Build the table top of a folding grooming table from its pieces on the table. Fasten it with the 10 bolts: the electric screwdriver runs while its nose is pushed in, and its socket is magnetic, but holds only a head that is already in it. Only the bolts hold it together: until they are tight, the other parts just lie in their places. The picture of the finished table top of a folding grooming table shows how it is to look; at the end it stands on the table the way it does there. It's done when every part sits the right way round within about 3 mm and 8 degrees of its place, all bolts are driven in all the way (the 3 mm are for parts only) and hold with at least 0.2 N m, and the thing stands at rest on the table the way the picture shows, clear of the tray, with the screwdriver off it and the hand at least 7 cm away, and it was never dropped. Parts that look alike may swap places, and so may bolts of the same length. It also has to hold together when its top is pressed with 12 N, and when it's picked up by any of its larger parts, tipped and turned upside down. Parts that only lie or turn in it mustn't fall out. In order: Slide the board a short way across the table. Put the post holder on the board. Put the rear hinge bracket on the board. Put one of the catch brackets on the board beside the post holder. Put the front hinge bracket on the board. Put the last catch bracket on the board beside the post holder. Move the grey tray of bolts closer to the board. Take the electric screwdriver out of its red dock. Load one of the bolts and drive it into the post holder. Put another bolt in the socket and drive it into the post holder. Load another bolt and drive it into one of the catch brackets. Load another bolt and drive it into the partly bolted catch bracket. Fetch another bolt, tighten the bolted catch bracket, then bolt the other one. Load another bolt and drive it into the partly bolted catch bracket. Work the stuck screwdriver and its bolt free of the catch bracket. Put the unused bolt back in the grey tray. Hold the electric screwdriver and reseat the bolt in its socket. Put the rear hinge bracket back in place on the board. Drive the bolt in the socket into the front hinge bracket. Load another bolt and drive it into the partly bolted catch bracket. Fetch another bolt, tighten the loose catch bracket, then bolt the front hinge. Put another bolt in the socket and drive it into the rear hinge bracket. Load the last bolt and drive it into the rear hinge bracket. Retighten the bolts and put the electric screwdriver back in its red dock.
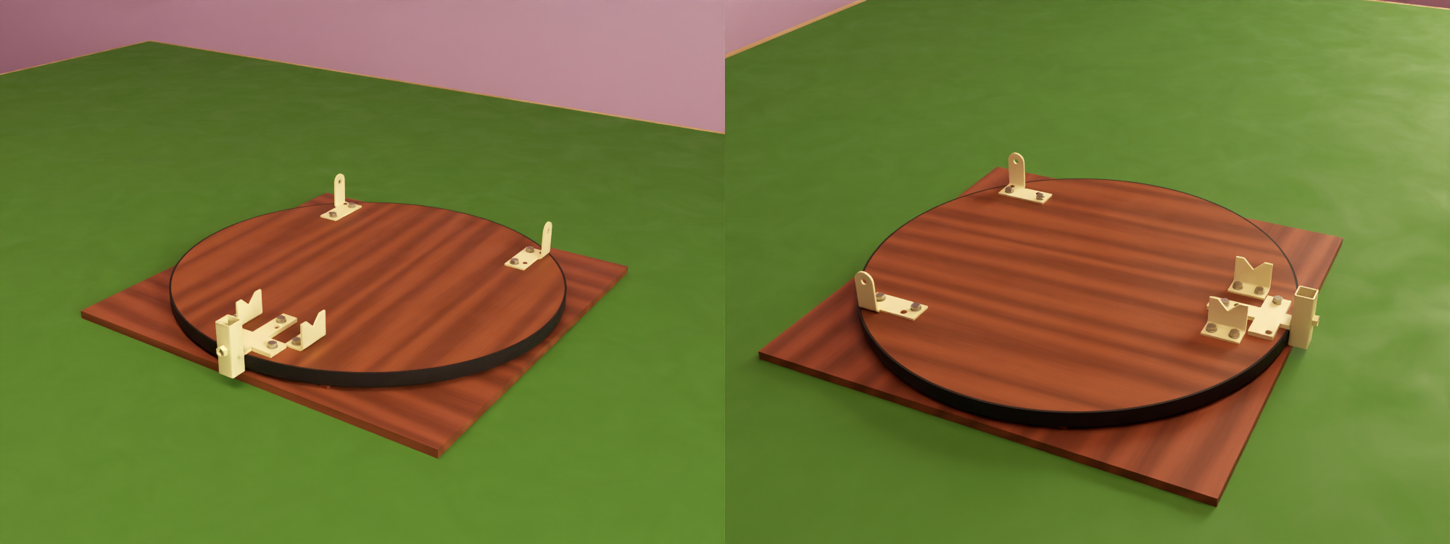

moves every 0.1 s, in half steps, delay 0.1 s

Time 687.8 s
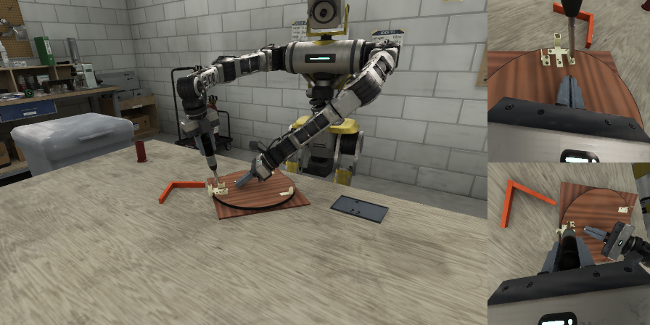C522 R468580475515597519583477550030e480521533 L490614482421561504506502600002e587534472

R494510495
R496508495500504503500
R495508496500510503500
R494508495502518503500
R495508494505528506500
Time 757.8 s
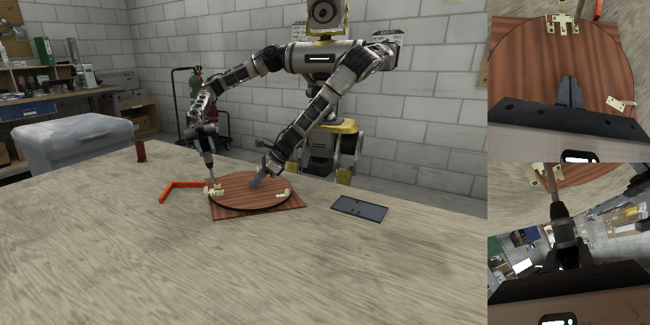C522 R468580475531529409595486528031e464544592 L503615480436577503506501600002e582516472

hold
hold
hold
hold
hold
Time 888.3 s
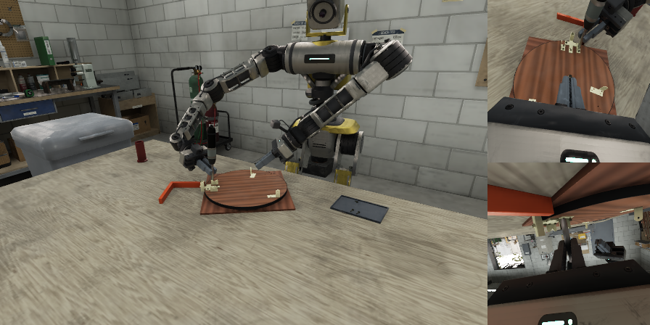C522 R469604488568534435568505574011e465545573 L508597481422562504506501600002e601513462

R502502499501484502500
R500502497498490501500
hold
hold
hold
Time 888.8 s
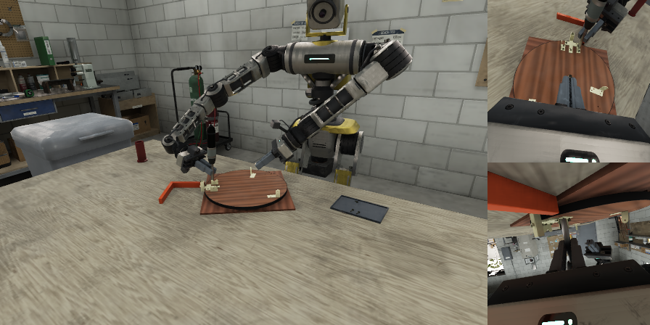C522 R469604489577534446556505583011e470548562 L508597481422562504506501600002e601513462

hold
hold
hold
R500502497500502500508
hold
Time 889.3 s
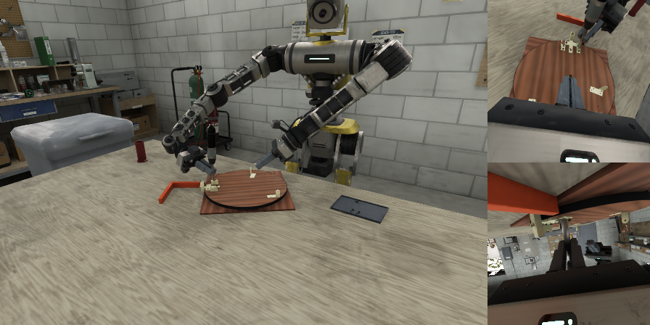C522 R469604489577534446556505583011e470548562 L508597481422562504506501600002e601513462

R500500497500500500515
R500500497500500500500
R500500500500502500509
R497500502500506500500
R495500504502512499504
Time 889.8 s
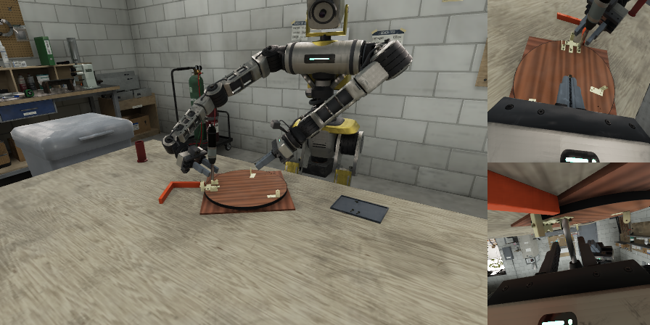C522 R469604488576534445557505582035e469547563 L508597481422562504506501600002e601513462

R495500504505524496500
R495500506506536498500
R495498506506544498500
R495498504503548498500e482478585
R496500501500550497500
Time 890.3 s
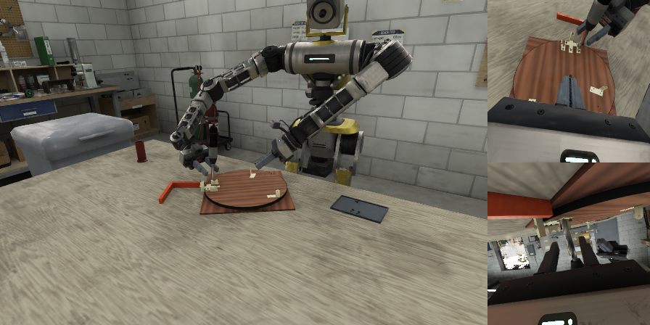C522 R468604489561535429576501565039e464544580 L508597481422562504506501600002e601513462

R497500500500552500504
R498500501500552500500
R498502501500552500500
R497502500500548500500
R499502498500540500500
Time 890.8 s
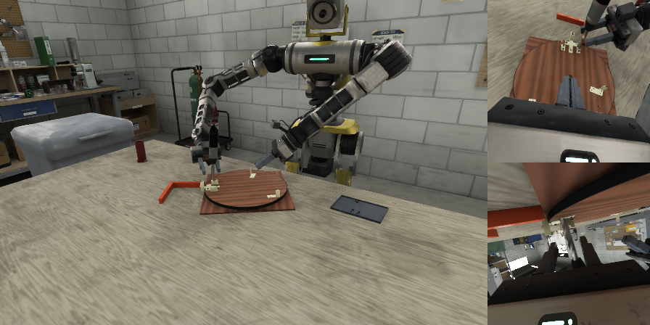C522 R468604489522535409597500523043e465544598 L508597481422562504506501600002e601513462

R500502497500536500500
R500500497500536500503
R497500500500540500500
R494500502500546500494e613600516
R491498501500550500500
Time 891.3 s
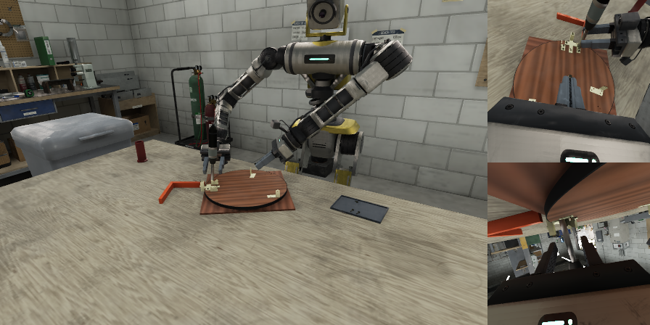C522 R468604489489535407599500488046e481564608 L508597481422562504506501600002e601513462

R493496500498552501500
R496498501498554501500
R497498502498552501500
R497498500500548500500
R500498497500540500500e620520427
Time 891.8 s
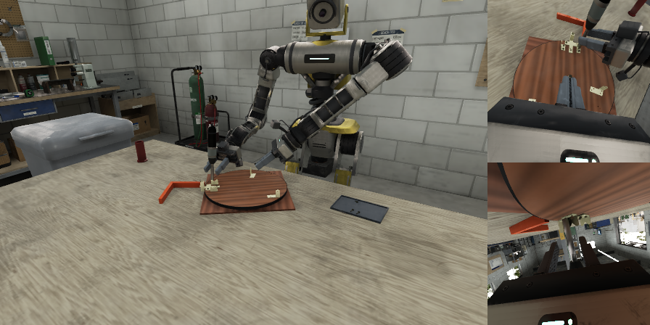C522 R467604490448535422583500445040e518586601 L508597481422562504506501600002e601513462

R502498496498528501500
R503500498498516501500
hold
hold
R500498497500500500500
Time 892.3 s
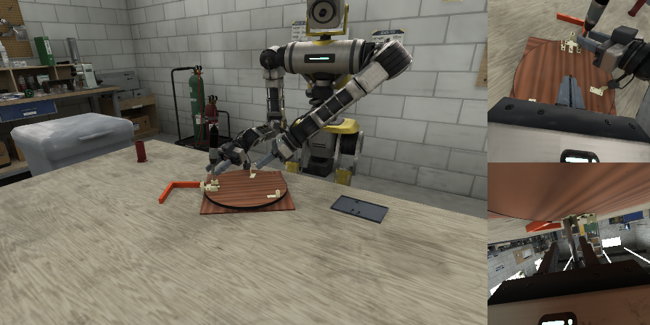C522 R467604490432535436569500427040e537588589 L508597481422562504506501600002e601513462

hold
hold
hold
hold
hold
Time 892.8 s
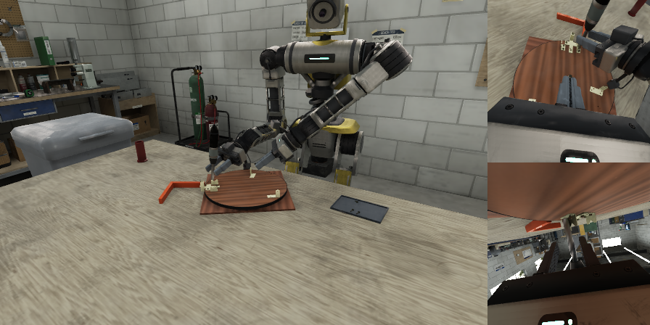C522 R467604490432535436569500427040e537588589 L508597481422562504506501600002e601513462

hold
hold
hold
hold
hold
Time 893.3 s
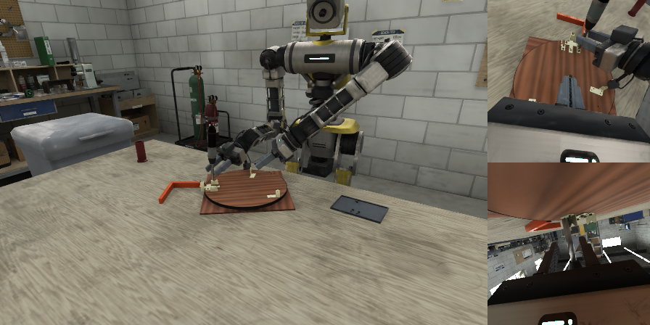C522 R467604490432535436569500427040e537588589 L508597481422562504506501600002e601513462

hold
hold
hold
hold
hold
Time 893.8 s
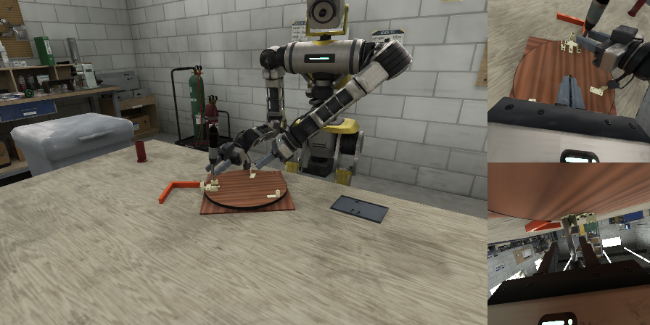C522 R467604490432535436569500427040e537588589 L508597481422562504506501600002e601513462

hold
hold
hold
hold
hold
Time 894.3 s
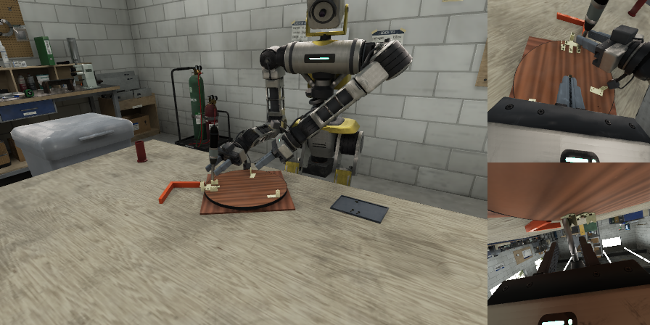C522 R467604490432535436569500427040e537588589 L508597481422562504506501600002e601513462

hold
hold
hold
hold
hold
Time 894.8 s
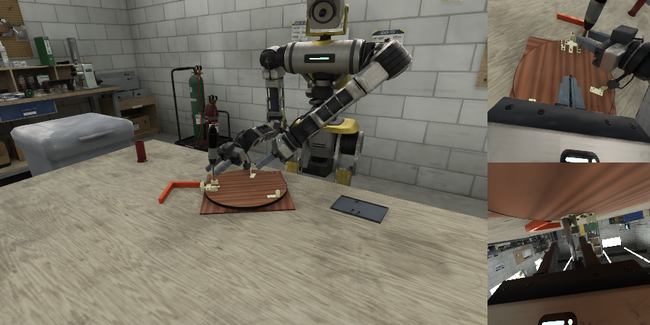C522 R467604490432535436569500427040e537588589 L508597481422562504506501600002e601513462

hold
hold
hold
hold
hold
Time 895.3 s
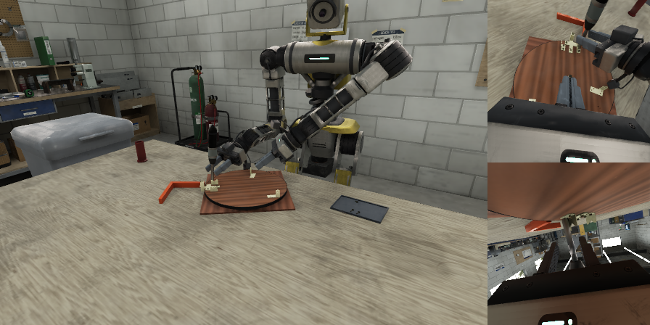C522 R467604490432535436569500427040e537588589 L508597481422562504506501600002e601513462

hold
hold
hold
hold
hold
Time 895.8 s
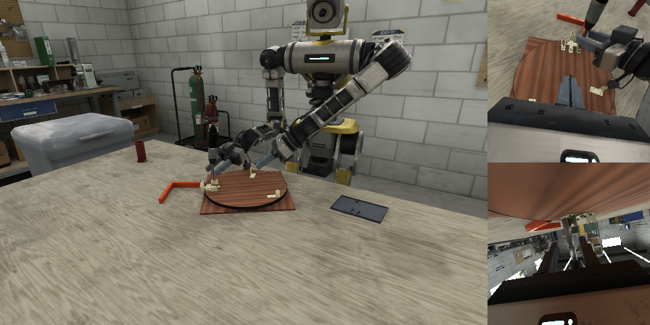C522 R467604490432535436569500427040e537588589 L508597481422562504506501600002e601513462

hold
hold
hold
hold
hold
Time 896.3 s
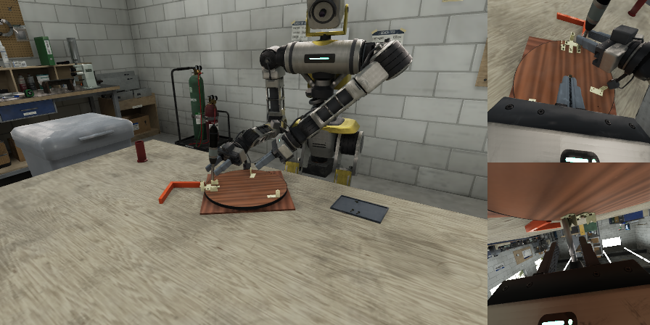C522 R467604490432535436569500427040e537588589 L508597481422562504506501600002e601513462

hold
L498502501
L493504500
L484510499
L473516497
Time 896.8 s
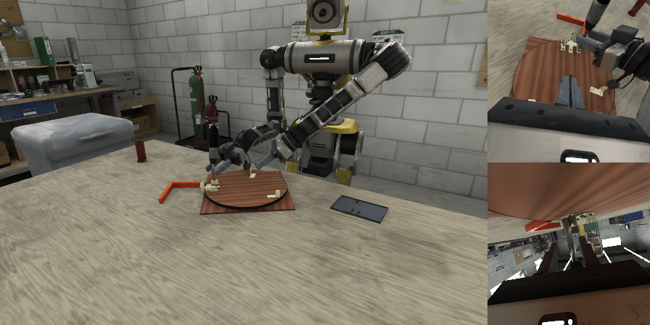C522 R467604490432535436569500427040e537588589 L507598481422562504506501600002e600514462

L466522500
L462526503
L463528500
L463528497
L464528499
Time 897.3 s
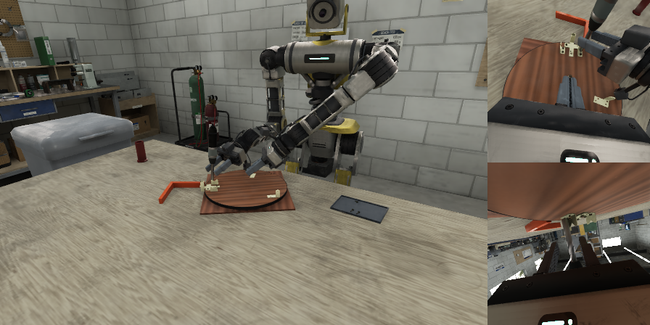C522 R467604490432535436569500427040e537588589 L498604481422563504506501600002e593520466

L468526501
L473520500
L480512500
L488506501
L494504499
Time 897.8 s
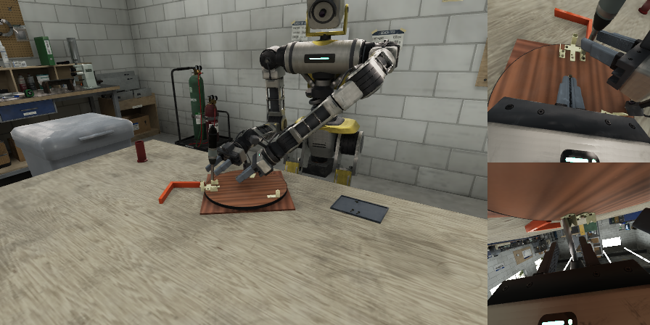C522 R467604490432535436569500427040e537588589 L490609481422562504506501600002e587528470

hold
L500500500
hold
hold
hold
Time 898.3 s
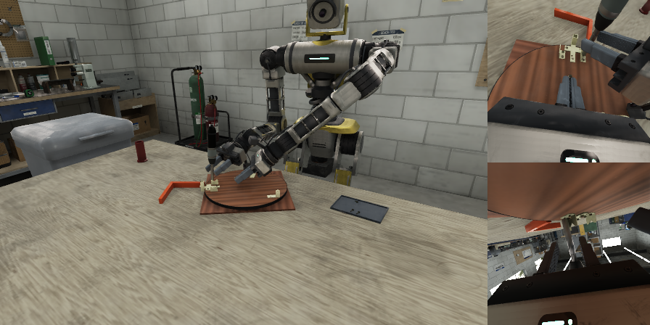C522 R467604490432535436569500427040e537588589 L490610481422562504506501600002e587528471

hold
hold
hold
hold
hold
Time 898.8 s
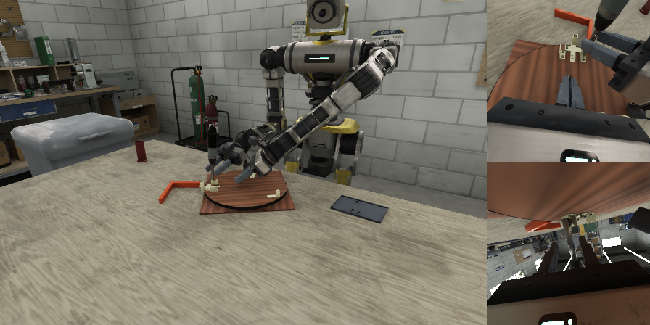C522 R467604490432535436569500427040e537588589 L490610480422562504506501600002e587528471

hold
hold
hold
hold
hold
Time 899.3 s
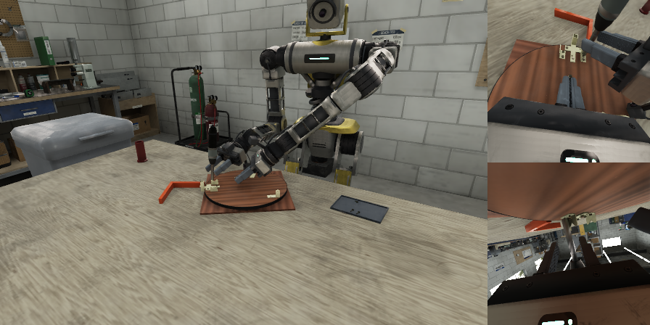C522 R467604490432535436569500427040e537588589 L490610480422562504506501600002e587528471

hold
R500500500500498503496
R499500498498496504500
R499502496496492508487
R500502493493488510500
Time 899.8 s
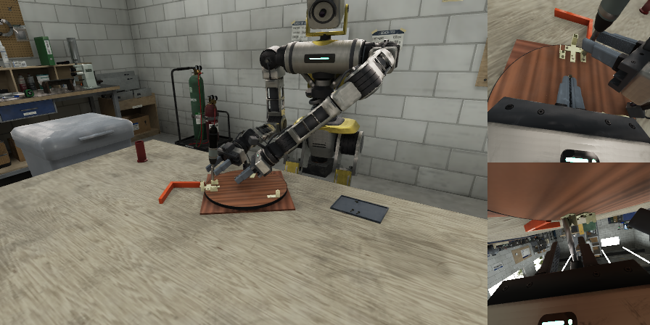C522 R467604490432534434570501428036e537588590 L490610480422562504506501600002e587528471

R500502493493488510486
R499500496494490509500
R500502497498494507500
hold
hold
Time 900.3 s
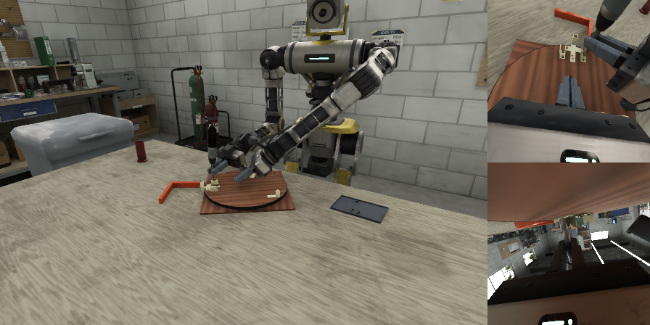C522 R467604488436524427576503435011e535588592 L490610481422562504506501600002e587528471

hold
R500502500500500500495
R500502500500500500495
R501502502500500500495
hold
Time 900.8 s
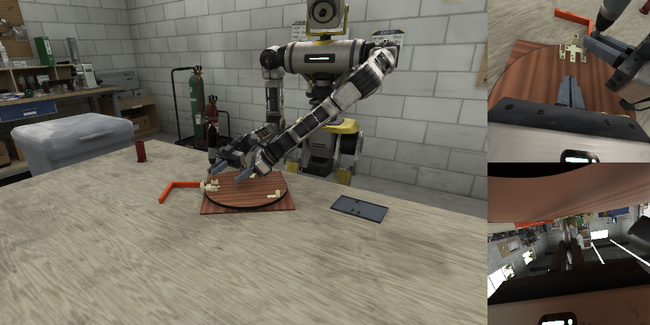C522 R467604488436524427576504435011e536588591 L490610480422562504506501600002e587528471

hold
hold
R501500502500496497500
R500502500502490499500
R500500500502484499500
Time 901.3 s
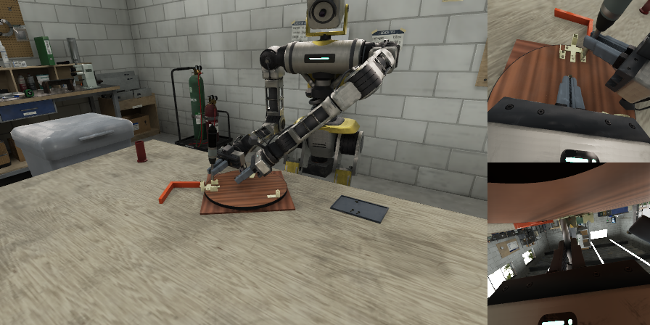C522 R467604488437523426576503436010e535588592 L490610480422562504506501600002e587528471

R501500502500476500500
R503500500500470500500
R503500500502466499500
R503500500503468500500
R501500502501466502500
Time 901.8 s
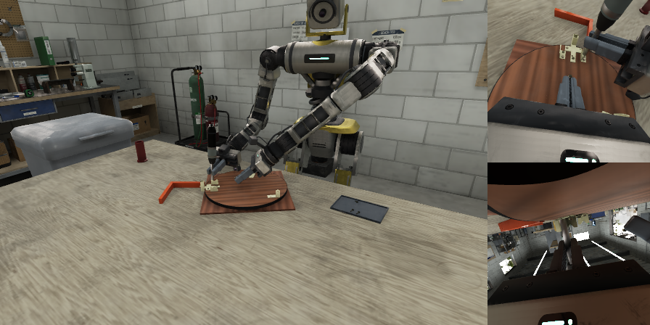C522 R467604487455523414589503455011e513584603 L490610480422562504506501600002e587528471

R502500503501466502500
R502500503502466499500
R501500502503468500500
R501500502503466500500
R501500504503466500500
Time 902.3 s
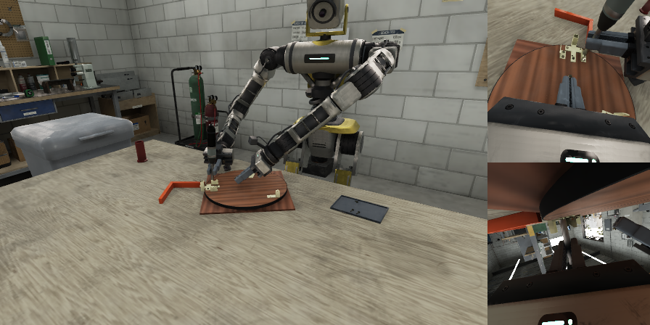C522 R468604487483523404599503484011e490572608 L490610480422562504506501600002e587528471

R501500504502466499500
R499500506503468500500
R500500503501468502500e454456474
R498500504501468502500
R498500504501466502500
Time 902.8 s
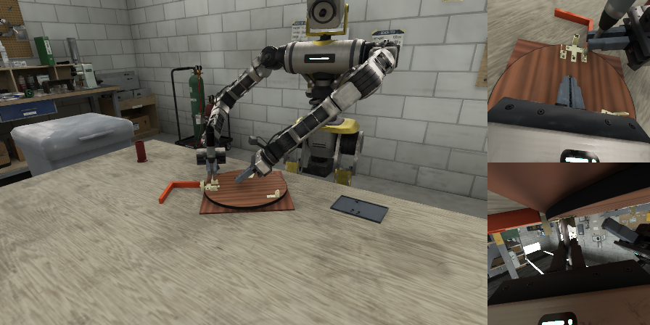C522 R468604487513523404599503515011e475559603 L490610480422562504506501600002e587528471

R498500504501468502500
R495500504501468502500
R495500504502468503500
R494500502502468503500
R494500502500468503500
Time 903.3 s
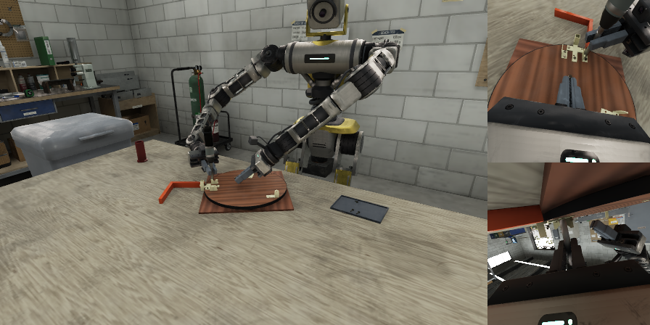C522 R469604488543523413590503544011e470555593 L490610480422562504506501600002e587528471

R492500503500468503500
R491500501501468504500
R492500499501468504500
R492500499501470504500
R490500497499476506500
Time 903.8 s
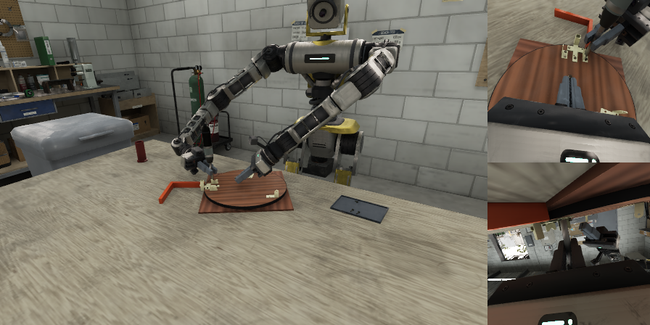C522 R470604489568523430571502570010e471555575 L490610481422562504506501600002e587528471

R489500495498482504500
R489498495498488504500
R491494494498494504500e534486421
hold
L500500500
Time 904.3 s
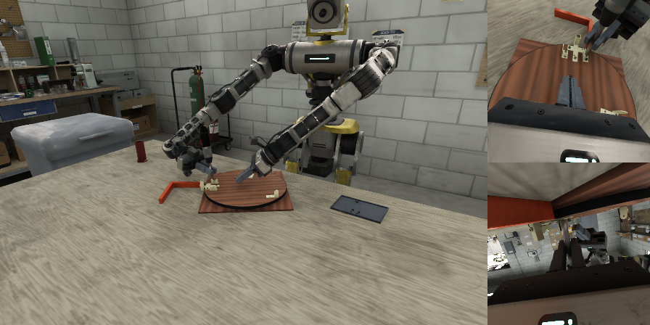C522 R470604489579524444558501582011e478553552 L490610481422562504506501600002e587528471

hold
hold
Re508502494
Re508502494
Re506502498
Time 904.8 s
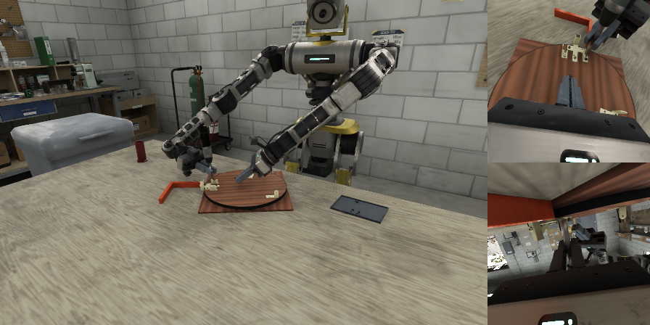C522 R470604489579523444558501582011e479553551 L490610481422562504506501600002e587528471

Re501500502
Re500498503
Re500500503
R490494497e496496505
R490490497498500504500e486486508
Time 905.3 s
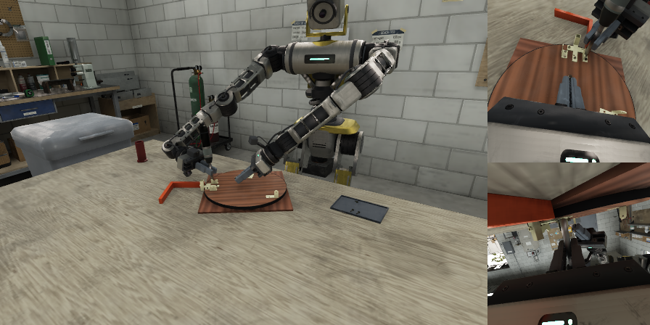C522 R470604489579523444558501582011e480555551 L490610481422562504506501600002e587528471

R490486497497498502500e478478511
R490486497497500502500
Re484484509
hold
hold
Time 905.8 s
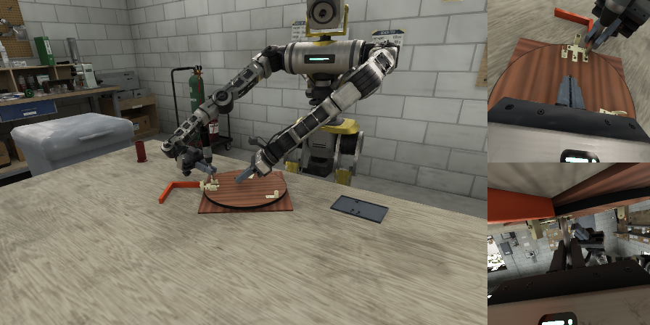C522 R470604489580524445556502583011e477552553 L490610480422562504506501600002e587528471

hold
hold
hold
hold
hold
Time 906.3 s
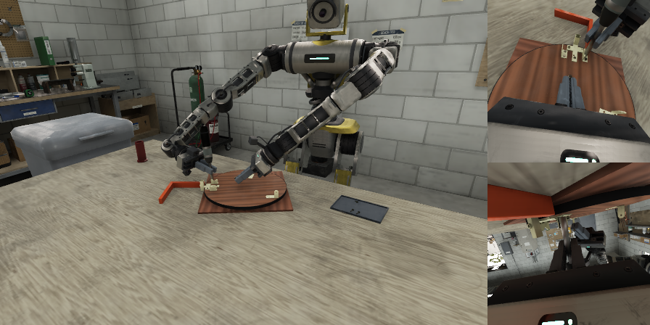C522 R470603489580524445557502582011e476551553 L490610481422562504506501600002e587528471

hold
hold
hold
hold
hold
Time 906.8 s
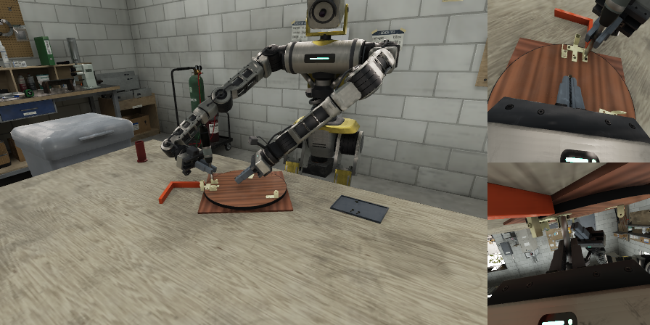C522 R470603489580524445557502582011e476551553 L490610481422562504506501600002e587528471

hold
hold
hold
hold
hold
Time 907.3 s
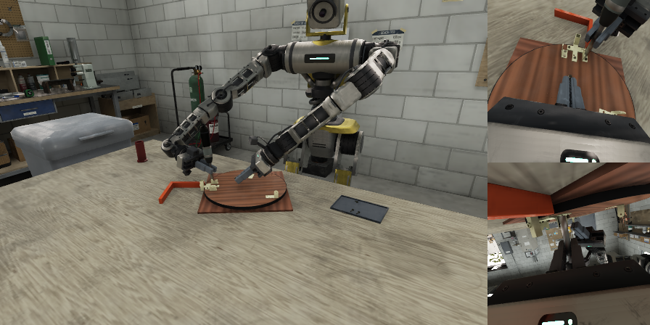C522 R470603489580524445556502582011e476551553 L490610481422562504506501600002e587528471

hold
hold
hold
hold
hold
